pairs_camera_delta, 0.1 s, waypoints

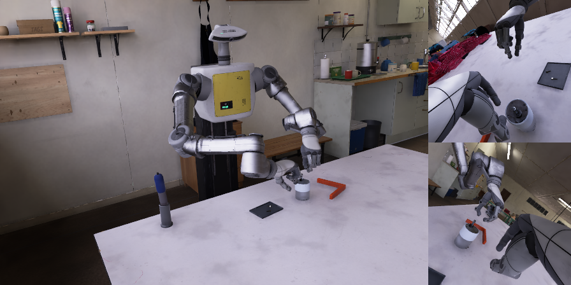R 291 157 1237, 45 75 49, 72 -63 30, 9, tips 16 33 134, 16 68 135, 7 47 80, -11 43 71. L 392 116 1391, 0 97 26, -6 -26 96, 11, tips 16 -31 122, 18 -70 124, 7 -47 78, -11 -44 70. Base. Camera 1427, -7 -95 -29

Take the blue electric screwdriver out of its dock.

R: position x=+0 y=-1 z=+1 rotation rx=+0.0 ry=+0.3 rz=+0.2 grip=-1 thumb thumb_x=+0 thumb_y=+0 thumb_z=+0 index index_x=+0 index_y=+0 index_z=+0 middle middle_x=+0 middle_y=+0 middle_z=+0 ring ring_x=+0 ring_y=+1 ring_z=+0 | L: position x=+8 y=-1 z=+0 rotation rx=+0.0 ry=-0.5 rz=-0.1 grip=-1 thumb thumb_x=+0 thumb_y=-1 thumb_z=+0 index index_x=+0 index_y=+1 index_z=+0 middle middle_x=+0 middle_y=+0 middle_z=+1 ring ring_x=+0 ring_y=+0 ring_z=+0 | base forward=+0 left=+1 turn_left=+0.0
